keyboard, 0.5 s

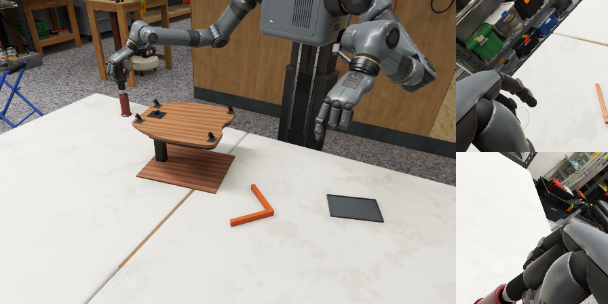R -444 483 1312, -7 100 -4, -85 -8 -52, 19, tips 10 30 122, 25 66 124, 6 64 124, -14 43 56. L 253 353 663, 0 100 0, 66 0 75, 46, tips 16 -4 122, 27 -89 124, 6 -44 75, -13 -41 66. Base. Camera 1406, 1 54 84, 100 -2 0

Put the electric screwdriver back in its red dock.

R> a1 f8 s1 x15 L> x1
